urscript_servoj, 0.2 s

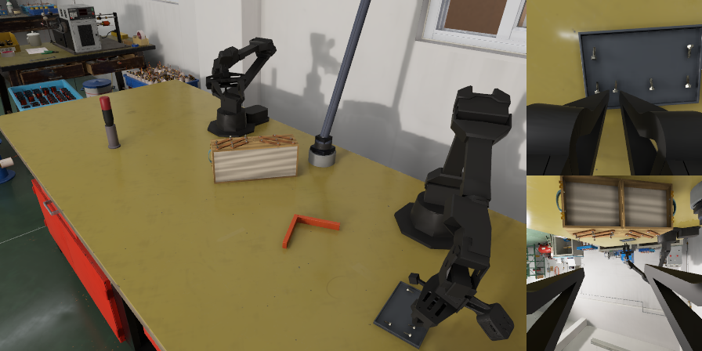R joints 12 -60 158 72 55 -88, 197 -277 222, 35 88 -32, -93 37 -2, 66. L joints -27 20 102 12 64 59, 426 617 35, 1 -21 -98, -100 -4 0, 11. Camera 1002 781 664, -58 -64 -50, -74 67 1
servoj([0.2104, -1.0484, 2.7578, 1.2630, 0.9672, -1.5331]) # right
rq_move(0) # right
servoj([-0.4799, 0.3406, 1.7810, 0.2119, 1.1237, 1.0250]) # left
rq_move(212) # left

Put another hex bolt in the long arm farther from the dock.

servoj([-0.4799, 0.3424, 1.7808, 0.2118, 1.1219, 1.0280]) # left
